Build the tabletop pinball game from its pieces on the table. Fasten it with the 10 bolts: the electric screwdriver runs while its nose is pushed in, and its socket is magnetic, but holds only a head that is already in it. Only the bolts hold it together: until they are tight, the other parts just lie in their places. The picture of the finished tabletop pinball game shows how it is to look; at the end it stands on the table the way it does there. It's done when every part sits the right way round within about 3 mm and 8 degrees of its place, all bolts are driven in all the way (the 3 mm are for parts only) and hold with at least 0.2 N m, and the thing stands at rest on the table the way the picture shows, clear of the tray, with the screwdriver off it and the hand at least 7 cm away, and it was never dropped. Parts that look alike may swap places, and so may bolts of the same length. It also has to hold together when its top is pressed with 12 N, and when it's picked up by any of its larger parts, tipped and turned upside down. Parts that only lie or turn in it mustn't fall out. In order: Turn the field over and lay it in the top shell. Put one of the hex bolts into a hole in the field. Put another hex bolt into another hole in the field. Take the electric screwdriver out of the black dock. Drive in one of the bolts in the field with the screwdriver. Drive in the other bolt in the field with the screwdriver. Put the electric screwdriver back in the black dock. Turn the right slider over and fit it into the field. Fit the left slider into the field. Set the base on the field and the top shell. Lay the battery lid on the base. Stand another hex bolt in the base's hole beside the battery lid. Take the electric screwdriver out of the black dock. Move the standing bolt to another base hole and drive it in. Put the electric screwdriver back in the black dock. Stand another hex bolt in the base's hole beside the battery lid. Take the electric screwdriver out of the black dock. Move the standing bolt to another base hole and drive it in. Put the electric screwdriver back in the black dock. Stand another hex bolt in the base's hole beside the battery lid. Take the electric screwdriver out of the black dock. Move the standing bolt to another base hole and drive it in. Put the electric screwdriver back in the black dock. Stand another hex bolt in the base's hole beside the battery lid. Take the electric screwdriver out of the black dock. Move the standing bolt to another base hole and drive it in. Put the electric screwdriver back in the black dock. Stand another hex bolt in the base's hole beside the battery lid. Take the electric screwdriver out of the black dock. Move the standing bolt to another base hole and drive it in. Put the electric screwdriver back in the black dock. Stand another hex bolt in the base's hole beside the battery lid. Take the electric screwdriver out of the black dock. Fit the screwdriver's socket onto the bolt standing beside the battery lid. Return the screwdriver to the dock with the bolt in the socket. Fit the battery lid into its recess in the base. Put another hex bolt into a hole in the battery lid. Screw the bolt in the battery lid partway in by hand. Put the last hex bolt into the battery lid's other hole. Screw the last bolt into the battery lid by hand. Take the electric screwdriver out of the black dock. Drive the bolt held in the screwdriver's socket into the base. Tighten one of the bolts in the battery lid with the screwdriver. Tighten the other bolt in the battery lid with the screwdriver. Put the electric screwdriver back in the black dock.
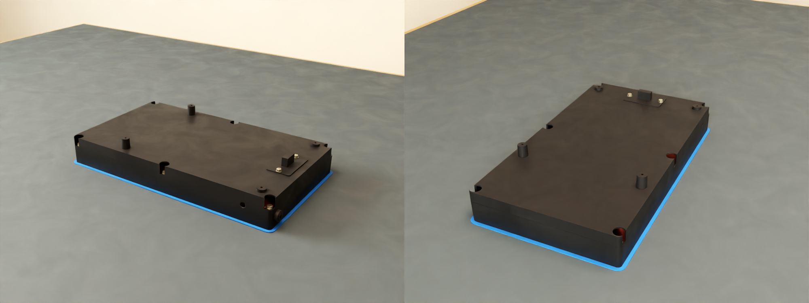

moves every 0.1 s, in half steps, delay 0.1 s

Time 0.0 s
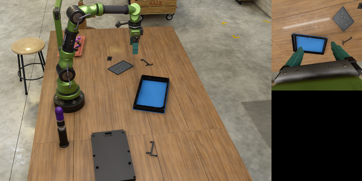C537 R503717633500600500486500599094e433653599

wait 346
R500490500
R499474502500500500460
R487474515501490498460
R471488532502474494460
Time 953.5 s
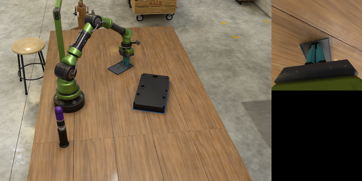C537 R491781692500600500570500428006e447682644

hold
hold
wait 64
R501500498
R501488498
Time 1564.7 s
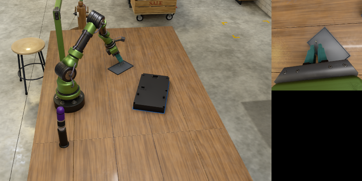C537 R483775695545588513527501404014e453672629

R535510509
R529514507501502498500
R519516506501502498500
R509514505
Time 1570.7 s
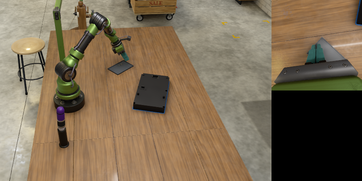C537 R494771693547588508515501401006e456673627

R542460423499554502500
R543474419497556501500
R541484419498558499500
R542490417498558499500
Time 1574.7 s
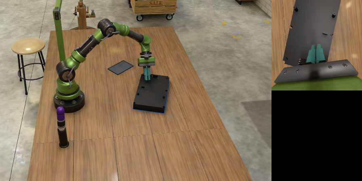C537 R524768631510588454402500479006e468677615

R500514500
R500510500
hold
hold
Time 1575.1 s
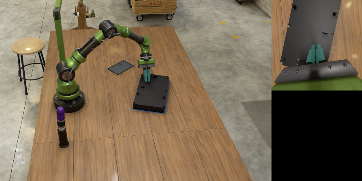C537 R525771631510588454402500479006e469678615

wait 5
R500500500500500500514
R500500500500500500504
hold
hold
hold
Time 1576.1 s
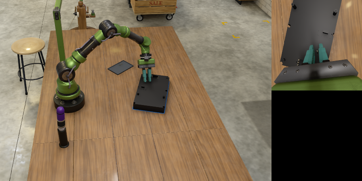C537 R525771631510588454402500479016e469678615

hold
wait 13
R500496500
R499486502502500501500
R501478504508500501500
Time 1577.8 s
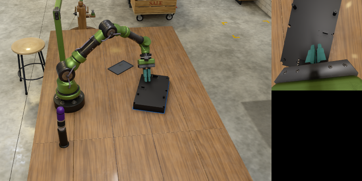C537 R524770631510588454402500479010e469678615

R499476510520500502500
R495478515530502505500
R494478517537500508500
R496480520539500509500
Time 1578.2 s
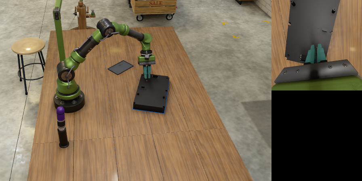C537 R524765634507595470402501480010e467674609

R496484520537500508500
R496490518534500507500
R498504514524500504500
R498516508514500502500
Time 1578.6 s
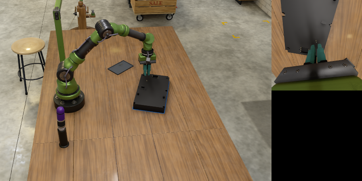C537 R523762638502600496402501480010e466670599

R499520504
R500516500502500501500
R500510500
hold
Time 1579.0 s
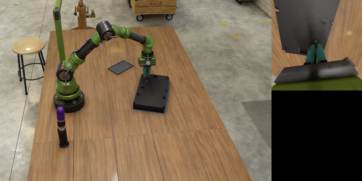C537 R523766639501600500402501480010e467671597

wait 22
R501500498500500500504
R502504488
R504510476
R506516468
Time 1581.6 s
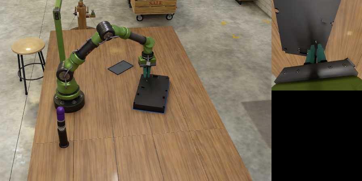C537 R523766638501600500402501480010e468672597

R505520464500502500500
R506520477
R502520494
R501514503
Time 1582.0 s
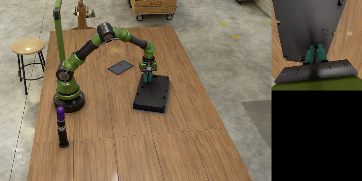C537 R524770631501600500402501481014e469672594

R501508504
R501504503
hold
hold
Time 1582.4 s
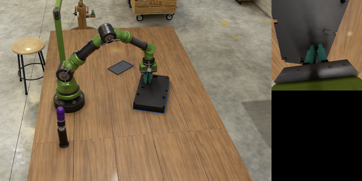C537 R524772632501600500402501481014e470673594

hold
hold
hold
hold
hold
hold
hold
hold
R500502500
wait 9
R499502502
hold
R499504502
hold
hold
hold
hold
hold
hold
hold
hold
R499504502500500500486
hold
hold
hold
hold
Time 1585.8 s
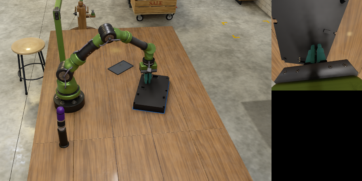C537 R524772632500600500402500481007e470673595

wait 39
R500502500
R500492500
R500478500496498499500
R499472497485496495500
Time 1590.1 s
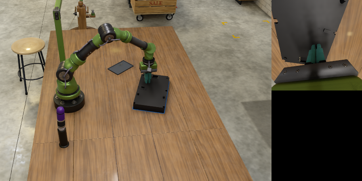C537 R524771632501600500402501481006e470673595

R497476497473492491500
R495482496462490488500
R494484494455488483500
R494486494452486480500
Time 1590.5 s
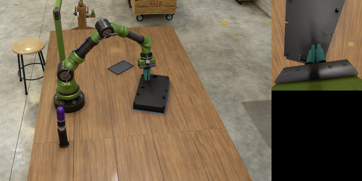C537 R524766631509597478403503474006e466671602

R493488496452486480500
R495488496452484480500
R497486497450484478500
R496486499450484478500
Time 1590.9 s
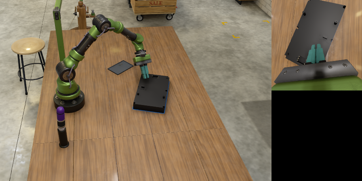C537 R522763630528580447408506461006e462671615

R496488501453484476500
R495488503455482477500
R495488503457482478500
R495490503461486479500
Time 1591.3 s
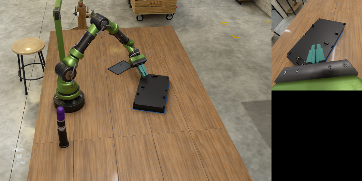C537 R521760630548551429415506447006e457675629

R495494503466488481500
R497504503473490485500e497530535
R497516503482492490500
R497524501491496495500
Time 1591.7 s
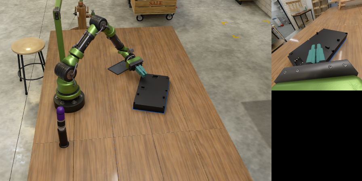C537 R521760631560526424421504439006e455682639

R498522499
R498514499
hold
hold
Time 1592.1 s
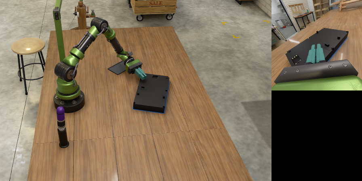C537 R520764631561524424422504438006e456686642

hold
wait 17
R500506500
R502512501
R502516501
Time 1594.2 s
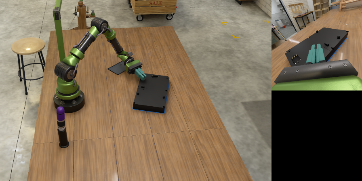C537 R520765631561524424422503438006e456686642

R501516498
R501512498
R500506500
hold
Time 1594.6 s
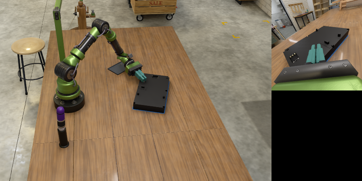C537 R520768631561524424422504438006e457688643

hold
R500502500
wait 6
R500502500500500500514
hold
hold
hold
hold
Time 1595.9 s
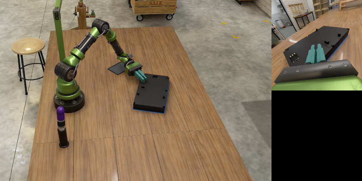C537 R520768631561523424422504438016e457689643

hold
R500498500505500504500
R500498500522496516500
R500496500538494525500
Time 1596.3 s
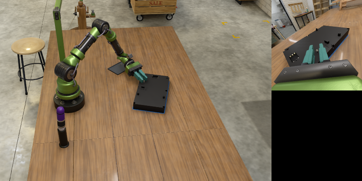C537 R520768631561525425422504438020e457688643

R500498500543494529500
R499502502543494531500
R499504502540492532500
R499504504539492534500
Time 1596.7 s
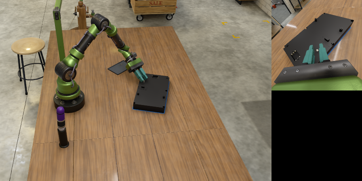C537 R520768631555558440423506436020e458674627

R498504506537492535500
R496504505537490535500
R496504505535490535500
R496504505533488536500
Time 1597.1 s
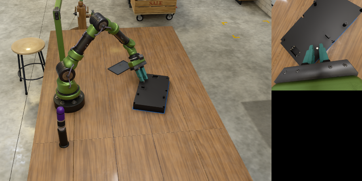C537 R520769632539585464426505432020e459667611

R496506505532488538500
R496506505530488537500
R494506504528488536500
R495502503525488533500
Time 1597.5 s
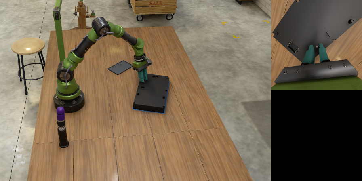C537 R519770633516598488432502427020e463668598

R497500501515492519500
hold
R500502500
hold
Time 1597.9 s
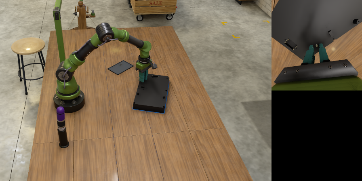C537 R518770634500600500436501423020e467671591

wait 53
R500500500500500500496
R498502499
R496504501
R496502501500500500506
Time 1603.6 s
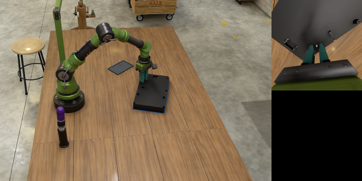C537 R518770634501600500436500423020e467671591

hold
R500500500
R500500500500500500484
hold
hold
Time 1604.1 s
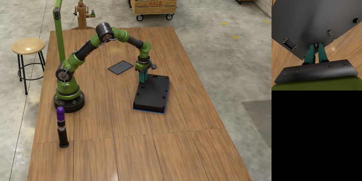C537 R518771634501600500436500423016e467671592

hold
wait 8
R501498498
R501486498
R498476493
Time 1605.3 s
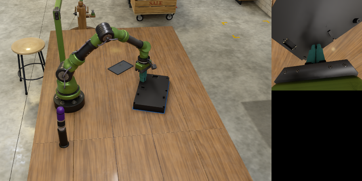C537 R518771634501600500436500423006e467671591

R488478479e483486480
R479488468
R476494463
R476498463
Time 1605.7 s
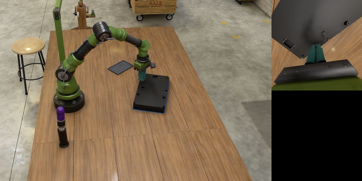C537 R515766629501600500436501423006e464668588

R478502465
R482506471
R490512484
R497516495
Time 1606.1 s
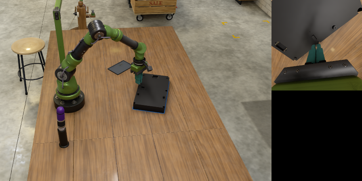C537 R511767622501600500436501423006e459664584

R500512500
hold
hold
hold
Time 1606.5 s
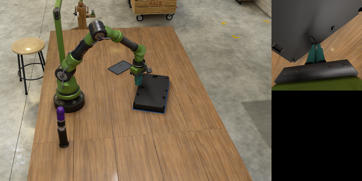C537 R510769621501600500436500423006e460665584

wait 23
R498502499
R499504497
R499506497
R500510500
R500508500
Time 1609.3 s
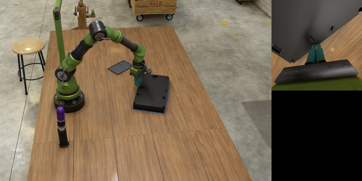C537 R510770621500600500436500423006e460665584

hold
hold
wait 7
R500502500
R500504500
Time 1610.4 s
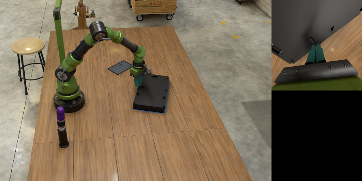C537 R510771621501600500436500423006e460666584

R500504500
R500504500
hold
hold
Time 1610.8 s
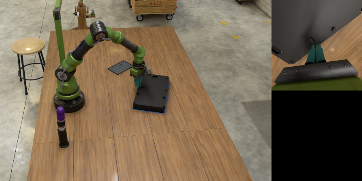C537 R510772621501600500436500423006e461666584

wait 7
R500500500500500500515
R500500500500500500507
hold
hold
hold
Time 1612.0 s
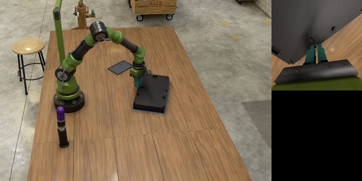C537 R510772621501600500436500423020e461666584

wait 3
R500498500
R500494500
R501492498500500500505
R501488498
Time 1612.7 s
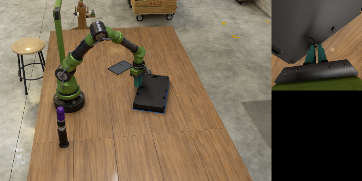C537 R510771621501600500436500423013e461666584

R500482500
R500480500
R500482500
R500488500
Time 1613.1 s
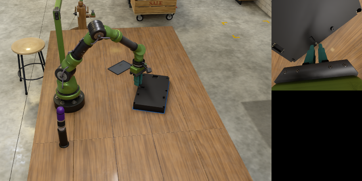C537 R510768621501600500436500423018e459664584

hold
hold
hold
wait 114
R498498499500502500540
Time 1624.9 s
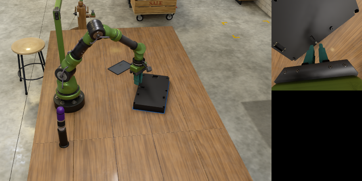C537 R510766621501600500436500423018e458664584

R497488495500506500540
R495476488502512501540
R490462474502524501540
R484450459501536503540
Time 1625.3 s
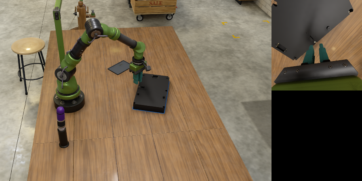C537 R509762619500600501430501428028e456662584

R481438450501546503537
R478430445501554503500
R479432443504558501500
R479440441504558501500
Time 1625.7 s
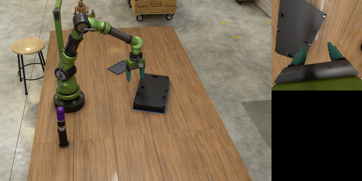C537 R505748607500600502409501458072e442656584

R481448443503558503500
R483458448503560503500
R489466450502558501500
R491474449502558501500
